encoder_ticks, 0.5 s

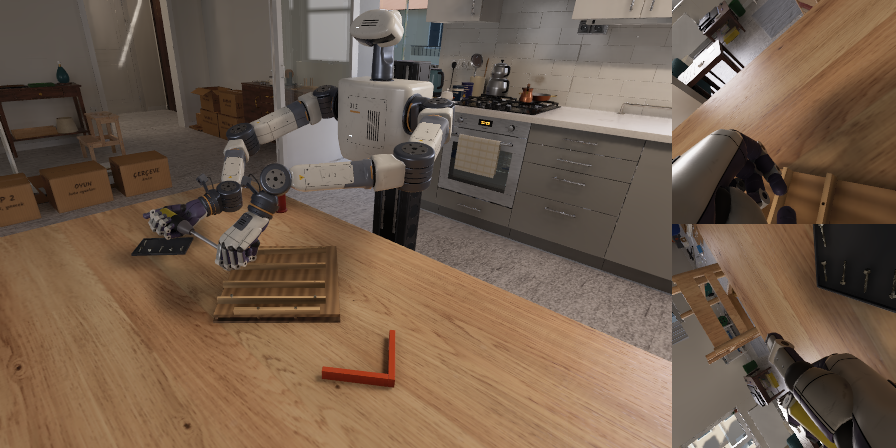R joints 69 25 -91 71 -16 -56 -100, 805 -166 153, 89 12 44, 45 -38 -81, 0, tips 68 94 79, 22 48 87, 5 44 83, -11 41 80, -29 46 76. L joints 79 22 -84 64 56 -59 44, 742 114 80, 0 0 -100, -100 9 0, 3, tips 17 -34 107, 19 -60 108, 6 -43 74, -10 -40 66, -21 -39 60. Torso joints 611. Base. Camera 1182 783 564, -69 -59 -43, -66 75 1
2833,2333,1012,2854,1862,1416,910,0,68,94,79,22,48,87,5,44,83,-11,41,80,-29,46,76,2948,2302,1096,2777,2682,1381,2543,3,17,-34,107,19,-60,108,6,-43,74,-10,-40,66,-21,-39,60,611,0,0,2048

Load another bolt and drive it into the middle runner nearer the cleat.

2832,2345,1017,2862,1866,1425,917,0,65,95,81,22,46,82,5,43,77,-11,41,74,-29,45,74,2953,2291,1091,2776,2672,1372,2554,3,17,-34,107,18,-60,108,6,-44,74,-10,-40,66,-21,-39,60,611,-4,-50,1981
